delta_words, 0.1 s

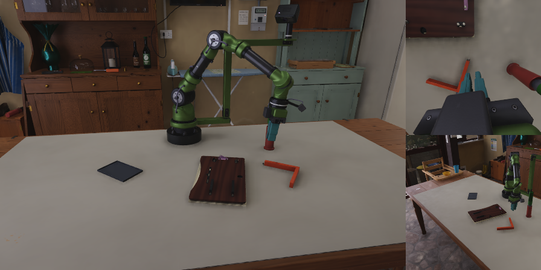R 266 393 993, -12 99 0, -5 0 100, 11. Camera 507, 0 36 93, 100 0 0

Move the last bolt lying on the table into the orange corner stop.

R left 3 down 7 near 8 ccw 9 tipright 2
